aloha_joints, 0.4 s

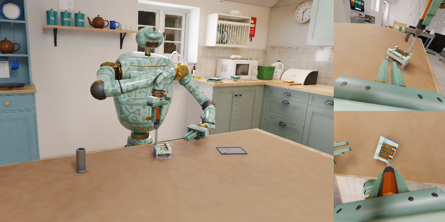R joints 87 30 -74 111 131 -131 106, 443 -108 190, -3 -1 -100, 33 -94 0, 29. L joints 32 40 -48 98 128 -35 109, 487 60 78, 31 -93 -20, -95 -32 0, 11. Torso joints 278. Base. Camera 1618 -724 549, -84 49 -23, 49 87 4
[0.552, 0.696, -0.838, 1.713, 2.225, -0.615, 1.894, 0.10, 1.510, 0.528, -1.284, 1.929, 2.290, -2.280, 1.856, 0.26, 0.278, 0.000, 0.000, 0.000]

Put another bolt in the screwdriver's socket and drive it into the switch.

[0.552, 0.696, -0.838, 1.712, 2.226, -0.616, 1.893, 0.10, 1.511, 0.525, -1.287, 1.933, 2.286, -2.277, 1.862, 0.17, 0.278, 0.000, 0.000, 0.000]
